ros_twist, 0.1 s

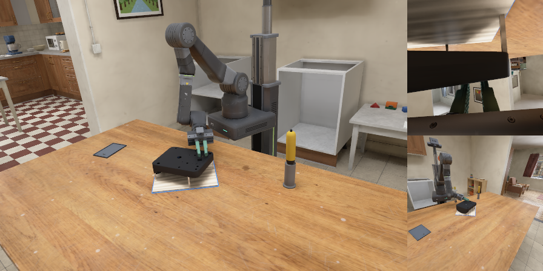R 454 297 100, 43 84 -32, -89 45 -1, 17. Base. Camera 958 1207 630, -45 -80 -40, -85 52 -8

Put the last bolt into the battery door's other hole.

twist: {linear: {x: 0.008, y: -0.004, z: 0.036}, angular: {x: 0.00, y: 0.00, z: 0.00}}
gripper: {position: 0.017}
cmd_vel: {linear: {x: 0.000, y: 0.000}, angular: {z: 0.00}}
